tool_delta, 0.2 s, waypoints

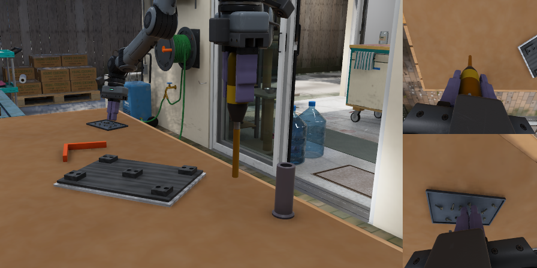R -353 368 1637, -11 95 -28, 93 -1 -38, 6. L 60 107 666, 0 100 0, -36 0 93, 36. Base. Camera 400, 0 26 97, 100 -1 0

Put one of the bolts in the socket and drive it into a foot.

R492501508500500500502 L500500499500500500490 B500500500
